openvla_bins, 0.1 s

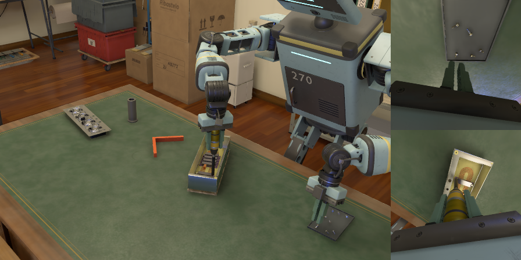R 67 54 1495, -2 87 49, -95 13 -27, 33. L 382 276 1331, -19 94 27, 62 33 -72, 8. Base. Camera 918, 2 -88 -48

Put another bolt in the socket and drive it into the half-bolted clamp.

128 127 129 128 128 128 1 128 128 128 128 128 128 42 128 128 128
